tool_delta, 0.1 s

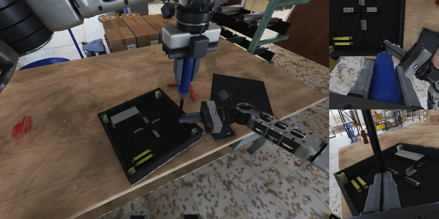R 64 389 303, -99 12 -1, -1 0 100, 2. L 54 216 306, 0 100 0, 94 0 35, 31. Base. Head -1 48. Camera 1266, 0 75 67, 100 0 0

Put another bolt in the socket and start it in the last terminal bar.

R504500500500501500498 L500500505500500500469 B500500500
